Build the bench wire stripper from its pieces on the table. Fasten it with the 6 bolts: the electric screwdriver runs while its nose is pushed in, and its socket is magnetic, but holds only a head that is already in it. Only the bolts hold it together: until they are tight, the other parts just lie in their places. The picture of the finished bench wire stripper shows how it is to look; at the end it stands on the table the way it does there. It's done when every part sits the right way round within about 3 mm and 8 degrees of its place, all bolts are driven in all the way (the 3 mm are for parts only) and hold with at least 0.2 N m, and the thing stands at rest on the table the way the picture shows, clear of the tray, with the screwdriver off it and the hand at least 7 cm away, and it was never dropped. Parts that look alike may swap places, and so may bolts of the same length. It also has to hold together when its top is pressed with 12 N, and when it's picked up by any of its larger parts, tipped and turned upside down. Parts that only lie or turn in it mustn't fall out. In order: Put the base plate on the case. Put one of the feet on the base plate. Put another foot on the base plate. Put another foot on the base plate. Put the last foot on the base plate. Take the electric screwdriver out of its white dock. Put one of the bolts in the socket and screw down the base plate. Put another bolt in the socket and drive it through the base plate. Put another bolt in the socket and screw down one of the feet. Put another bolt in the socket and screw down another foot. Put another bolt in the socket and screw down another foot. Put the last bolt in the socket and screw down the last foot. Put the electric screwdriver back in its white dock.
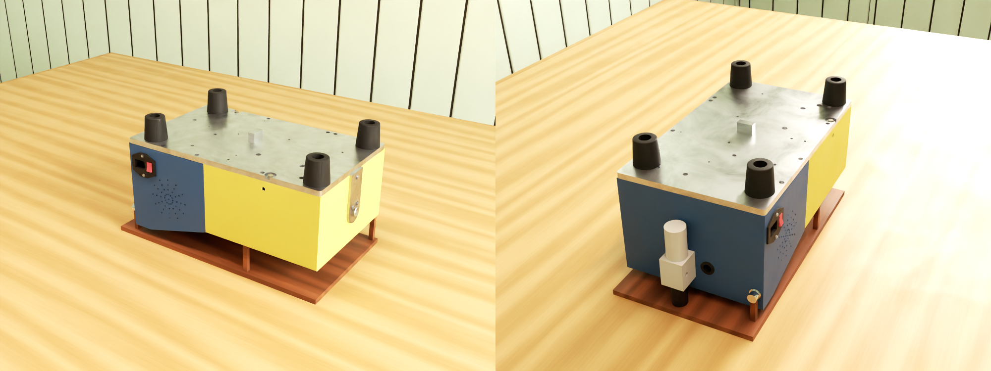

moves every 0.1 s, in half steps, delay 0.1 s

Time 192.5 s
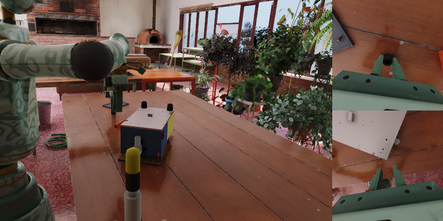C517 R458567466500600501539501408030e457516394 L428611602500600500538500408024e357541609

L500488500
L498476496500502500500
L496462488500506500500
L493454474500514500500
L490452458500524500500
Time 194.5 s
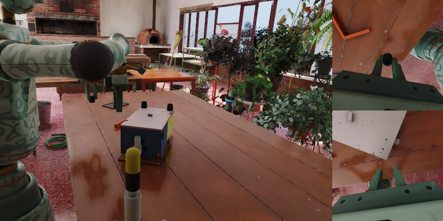C517 R459567466500600501539501408030e457516394 L415577539500600500421500439024e378525602

L498496492
hold
hold
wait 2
B501493493
B503480479
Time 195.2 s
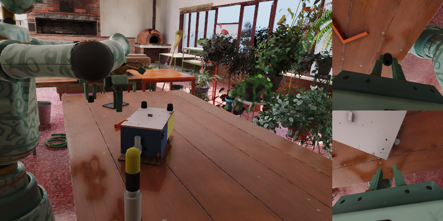C517 R458567466500600501539501408030e456516392 L414576537500600500419500442024e382524600

B505465463
B506453450
B506445442
B506442439
B507444441
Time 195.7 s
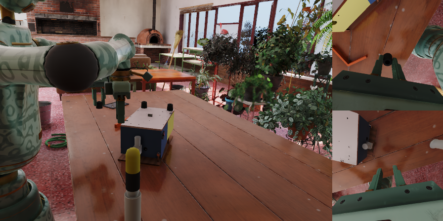C517 R466567433500600501525501403030e454516361 L432577509500600500411500454024e408524577

B506450447
B505460458
B504475474
hold
hold
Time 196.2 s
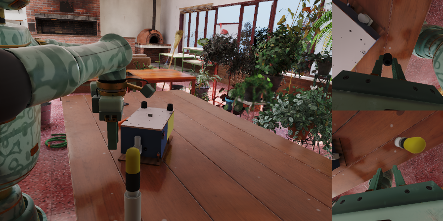C517 R468567391500600502509502400030e444516324 L448576472500600501405500469024e435524544

hold
hold
hold
hold
hold
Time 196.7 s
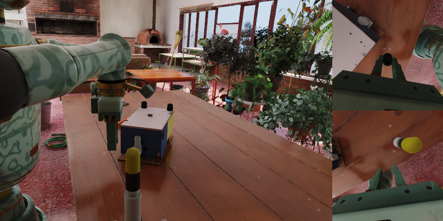C517 R468567391500600501509501400030e444516323 L448576472500600500405500469024e435524543

hold
hold
hold
hold
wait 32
R499496498500500500522 L503498501
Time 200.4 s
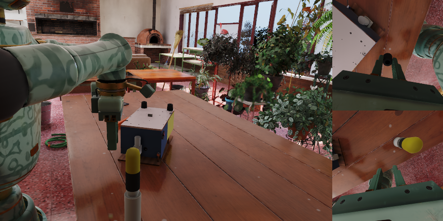C517 R468567392500600501509501400030e444516323 L448576473500600500405500469024e435524544

R496488493500496500500 L512494501
R495476482500492500500 L523486501
R495462469500488500500 L542476503
R496454453500484500500 L556474505
R504458437500480500500 L564480505
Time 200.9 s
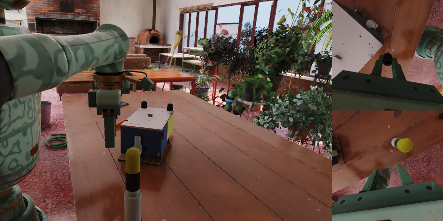C517 R468561387500600501515501401052e442513321 L455573473500600500405500469024e436522543

R513470426500478500500 L555492505
R525490417500478500500 L538508503
R534508413498480501500 L521520501
R539526414498482501500 L509524500
R544536419498482501500 L503520501
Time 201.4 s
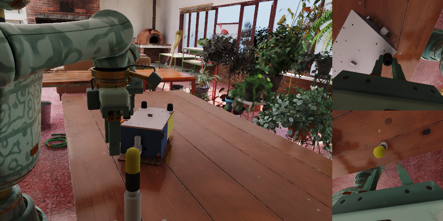C517 R474558367500600501534501406052e430511310 L465574474500600500405500469024e438521541

R546544420499484498500
R547548422499486498500 L498502501
R548552423499488498500
R551556429499488498500
R554560434499490498500
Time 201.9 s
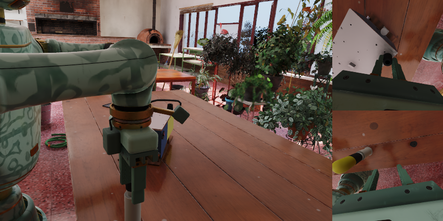C517 R486570346500600502546502411052e425516307 L465576474500600500405500469024e438522541

R553562437497490499500
R552564439497490499500
R550566440499492498500
R549566443499492498500
R545564447499492498500
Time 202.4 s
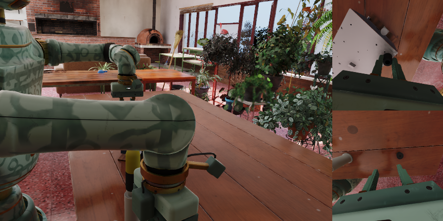C517 R500586330500600502553501416052e430521310 L465576474500600500405500469024e438522541

R537556458499494498500
R526546471499496498500
R513532486
R504520495
R502508499
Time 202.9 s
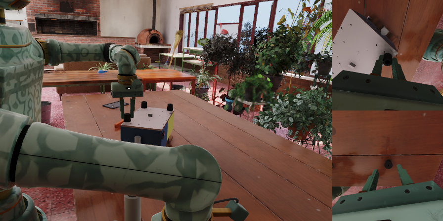C517 R507599321500600501557501418052e436527315 L465576474500600500405500469024e438522541

hold
hold
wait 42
L499500498
L501502497
L502504499
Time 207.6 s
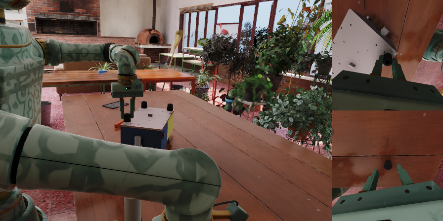C517 R507599321500600501557501418052e436527315 L465576474500600500405500469024e438522541

L502506499
L502508499
L499506498
L497506499
L498498501
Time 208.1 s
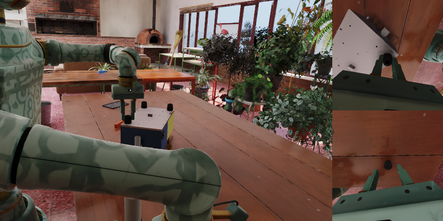C517 R507599321500600501557501418052e436527315 L466578474500600500405500469024e438523540

hold
L499500498
L499500498
hold
hold
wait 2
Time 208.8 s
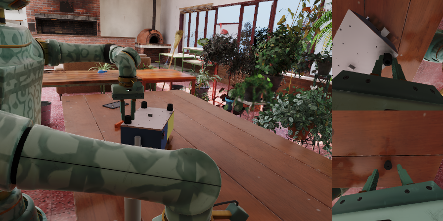C517 R507599321500600501557501418052e436527315 L466578473500600500405500469024e438523540

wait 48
R498500501
R497504499
R496510497
R494518497
R495524498
R495530498
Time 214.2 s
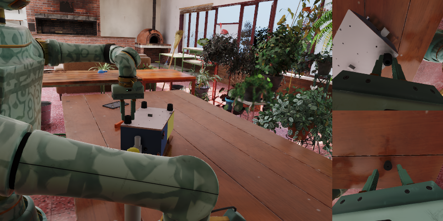C517 R506602321500600501557501418052e436528315 L466578473500600500405500469024e438523540

R497532499
R499528498
R499522498
R498516501
R498510501
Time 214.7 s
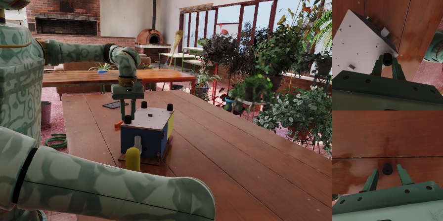C517 R506610320500600501557501418052e436532316 L466578473500600500405500469024e438523540

hold
R500498500
R500498500500500500460
R500498500500500500460
R498498501500500500466
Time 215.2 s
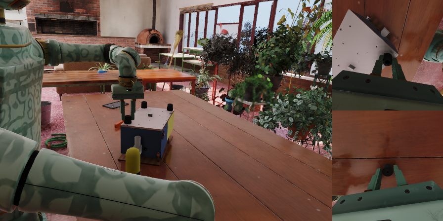C517 R506611320500600501557501418026e437532316 L466578473500600500405500469024e438523540

hold
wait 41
L497500499500500500518
hold
hold
L498498501
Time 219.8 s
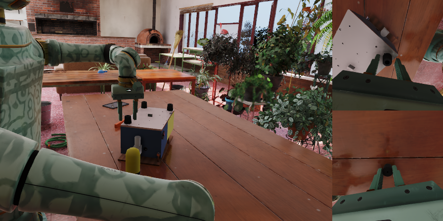C517 R506610321500600501557501418026e437532316 L466578473500600500405500469042e438523540

hold
R500492500 L500492500
R500484500 L500484500
R498470505504498500500 L499472498
R497456515507494501500 L501462497496496500510
R495444534516490501500 L506456490488490499500
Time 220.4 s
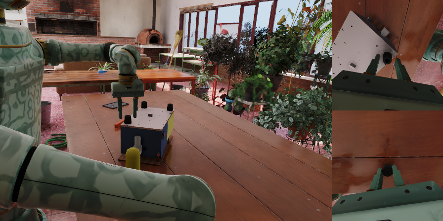C517 R506607321500600502557501418026e436531315 L466575473500600500405500469042e438521540

R496436554525484501500 L511456483482484500500
R496436574536478499500 L518460473473478500500
R494436589542472499500 L523468466465470502500
R495436595546472497500 L525472462459466503500
R494434598546472494500 L529472460458466506500
